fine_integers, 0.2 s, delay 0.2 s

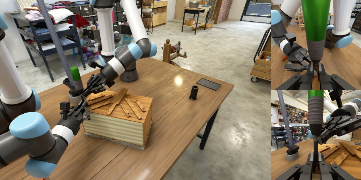R 324 -107 191, -57 82 0, 82 57 0, 9. L 321 -70 244, -23 -85 -47, -97 26 0, 9. Camera 854 -306 619, -58 58 -57, 72 70 -3
32403,-10680,19082,-7482,-14410,-7523,918,32096,-7031,24359,13126,-17115,7858,945

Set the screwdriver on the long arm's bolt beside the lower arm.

32409,-10699,19081,-7515,-14393,-7501,0,32107,-7020,24449,13067,-17066,7926,2445
